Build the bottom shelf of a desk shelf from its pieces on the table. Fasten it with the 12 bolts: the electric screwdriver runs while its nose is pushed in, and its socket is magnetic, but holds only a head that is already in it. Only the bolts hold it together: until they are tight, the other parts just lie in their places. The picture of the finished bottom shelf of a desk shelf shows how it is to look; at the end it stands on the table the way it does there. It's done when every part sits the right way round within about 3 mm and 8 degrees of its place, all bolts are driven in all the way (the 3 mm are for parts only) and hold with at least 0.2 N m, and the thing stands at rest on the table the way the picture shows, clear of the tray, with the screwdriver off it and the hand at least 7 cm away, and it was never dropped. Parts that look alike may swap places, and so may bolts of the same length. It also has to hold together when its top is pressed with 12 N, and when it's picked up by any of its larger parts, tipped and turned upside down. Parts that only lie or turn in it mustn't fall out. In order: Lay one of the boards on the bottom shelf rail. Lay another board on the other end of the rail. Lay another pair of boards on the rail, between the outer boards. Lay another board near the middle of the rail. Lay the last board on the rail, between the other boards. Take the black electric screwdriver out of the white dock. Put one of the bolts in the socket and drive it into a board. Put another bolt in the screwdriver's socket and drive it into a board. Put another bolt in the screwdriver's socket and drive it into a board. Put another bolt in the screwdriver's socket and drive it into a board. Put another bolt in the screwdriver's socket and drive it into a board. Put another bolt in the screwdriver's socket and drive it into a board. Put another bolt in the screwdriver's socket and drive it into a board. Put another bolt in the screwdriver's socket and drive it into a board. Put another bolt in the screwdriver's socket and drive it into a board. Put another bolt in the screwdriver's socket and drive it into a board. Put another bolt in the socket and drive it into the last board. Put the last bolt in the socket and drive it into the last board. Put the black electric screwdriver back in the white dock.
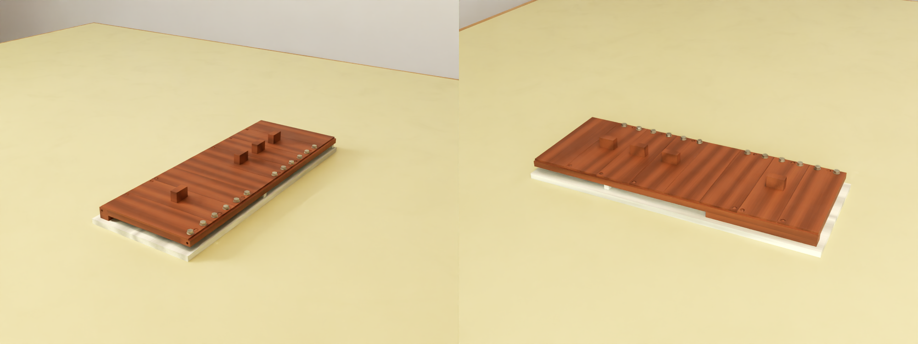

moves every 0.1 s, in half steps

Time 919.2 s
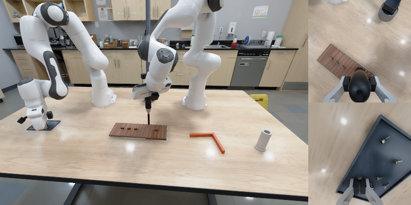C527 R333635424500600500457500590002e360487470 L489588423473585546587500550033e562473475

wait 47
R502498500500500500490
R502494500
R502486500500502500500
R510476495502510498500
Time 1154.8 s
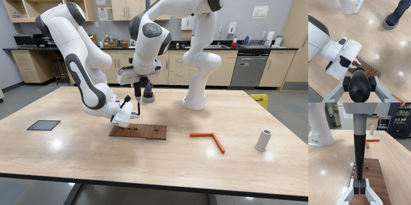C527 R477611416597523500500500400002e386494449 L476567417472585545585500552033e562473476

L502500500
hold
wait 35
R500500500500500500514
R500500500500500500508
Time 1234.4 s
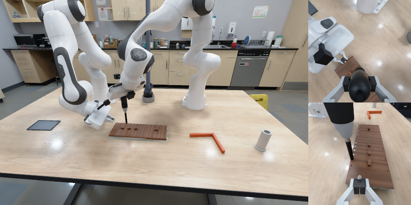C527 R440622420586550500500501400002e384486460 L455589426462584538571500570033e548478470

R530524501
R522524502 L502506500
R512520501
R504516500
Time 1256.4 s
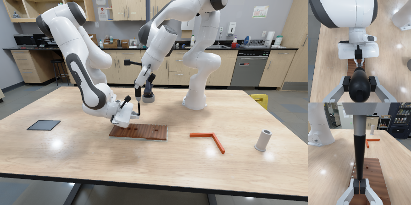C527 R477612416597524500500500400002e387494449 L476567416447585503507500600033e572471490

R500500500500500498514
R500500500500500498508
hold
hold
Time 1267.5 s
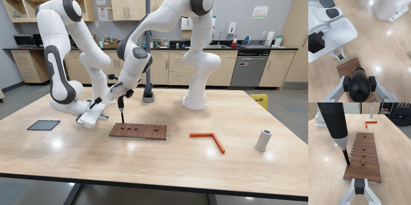C527 R434617416590543500500501400000e379485462 L450588426454585527550500586033e548477471

R530540503500500522500 L500504502
R530536501499500512500
R528532500
R526526500 L500504500
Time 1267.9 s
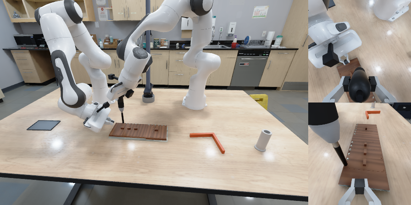C527 R440624416587550500500501400000e381489456 L450588426454585527550500587033e548477471

R518520500 L502504500
R508518501
R502514500 L502504502
R500510500 L500506502
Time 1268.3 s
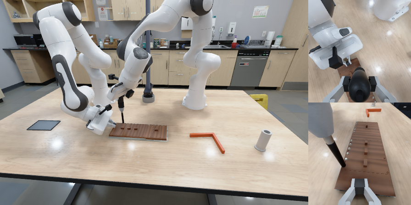C527 R442627416587550500500501400000e381492452 L450588426453584527550500587033e548477471

R500506498
R500504498
R500504500
R500504500 L498506502
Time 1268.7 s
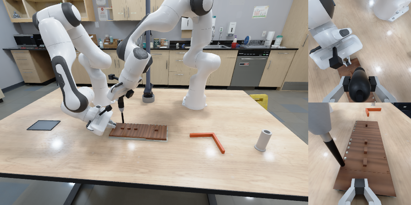C527 R442628416587550500499501400000e380493452 L450588426454584527550500587033e548477471

R500504500
R500504500
hold
L500506500
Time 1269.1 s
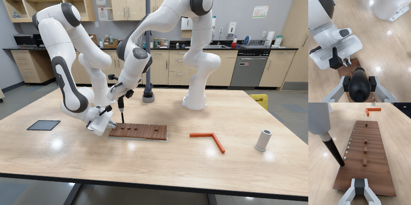C527 R442629416587550500500500400000e380493451 L450589426454585527550500587033e547477471

hold
hold
hold
hold
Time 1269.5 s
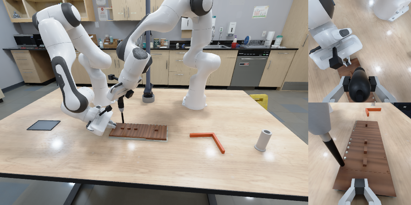C527 R442629416587550500499500400000e380493451 L450589426454585527550500586033e547478471

hold
L500506502
hold
hold
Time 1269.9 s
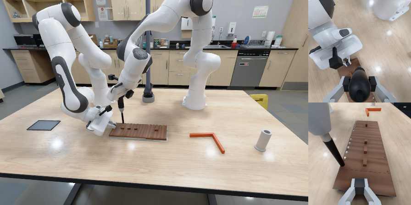C527 R442629416587550500499500400000e380493451 L450589426454585527550500587033e547478471

L502504500
hold
hold
hold
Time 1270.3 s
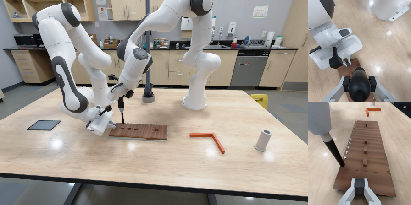C527 R442629416587550500499500400000e380493451 L450589426454584527550500587033e547478471

hold
hold
hold
hold
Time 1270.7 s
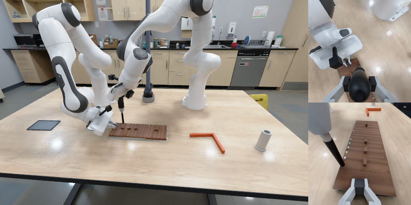C527 R442629416587550500499500400000e380493451 L450589426454584527550500587033e547478471

hold
hold
hold
hold
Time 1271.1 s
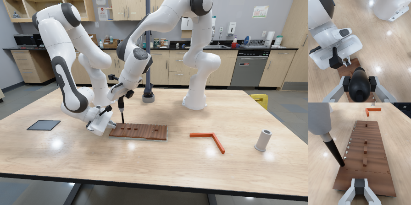C527 R442629416587550500499500400000e380493451 L450589426454584527550500587033e547478471

hold
hold
hold
hold
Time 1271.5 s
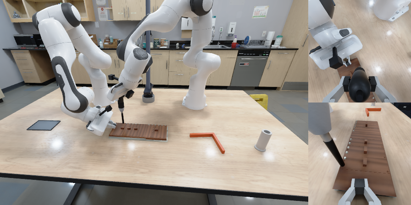C527 R442629416587550500499500400000e380493451 L450589426454584527550500587033e547478471

L500506502
hold
L500508500
hold
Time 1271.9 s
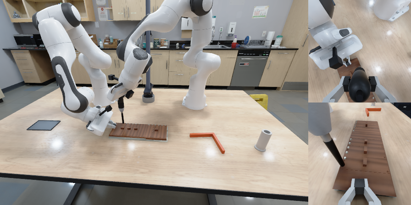C527 R442629416587550500499500400000e380493451 L450589426454584527550500587033e547478471

hold
L502506502
hold
hold
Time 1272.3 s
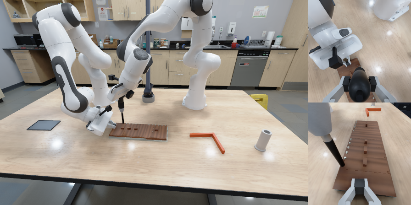C527 R442629416587550500499500400000e380493451 L450589426453584527550500587033e547478471

L500506500
L500508500
hold
hold
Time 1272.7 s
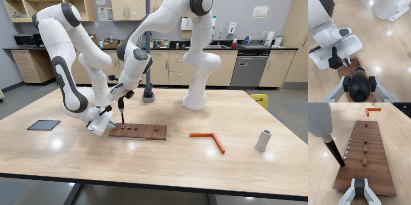C527 R442629416587550500499500400000e380493451 L450589426454584527550500587033e547478470

hold
L500508502
hold
hold
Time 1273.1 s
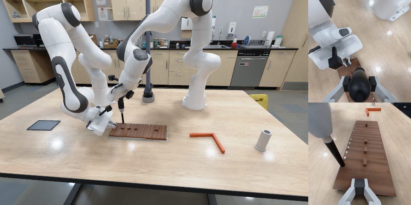C527 R442629416587550500499500400000e380493451 L450590426454584527550500587033e547478470

hold
hold
hold
hold
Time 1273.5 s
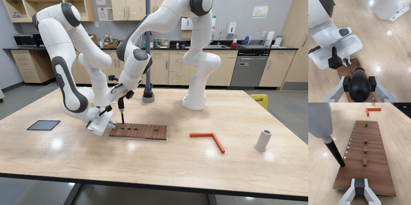C527 R442629416587550500499500400000e380493451 L450590426454584527550500587033e547478470

hold
hold
hold
hold
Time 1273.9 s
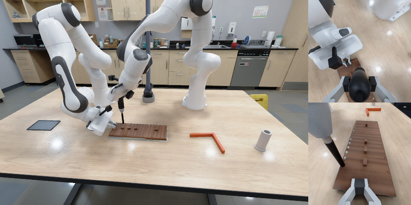C527 R442629416587550500499500400000e380493451 L450590426454584527550500587033e547478470

L502506500
hold
hold
hold
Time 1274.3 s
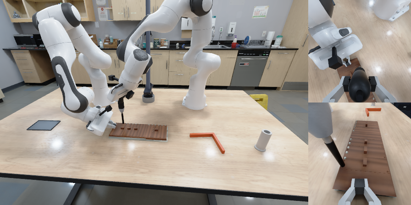C527 R442629416587550500499500400000e380493451 L450590426453584527550500587033e547478470

hold
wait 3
L500502502
L500496502
L500490502
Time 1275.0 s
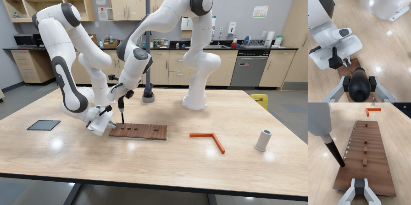C527 R442629416587550500499500400000e380493451 L450589426453584527550500587033e547478471

L500486502
L500476502
L502472500
L500474498
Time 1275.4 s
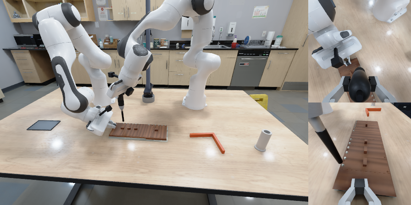C527 R442629416587550500499500400000e380493451 L450585427454585527550500587033e549477472

L500480498
L500488500
hold
hold
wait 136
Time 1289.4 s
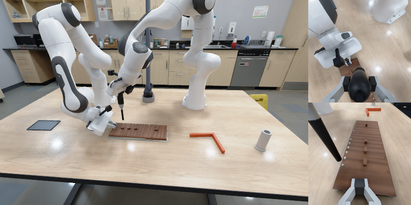C527 R442629416587550500499500400000e380493451 L450583427454585527550500586033e550476473

R496498502 L500492498
R492490501500498502530 L500482498500498500500
R486474497495494507500 L500464498500496500500
R479464494489488513500 L502448500500494500500
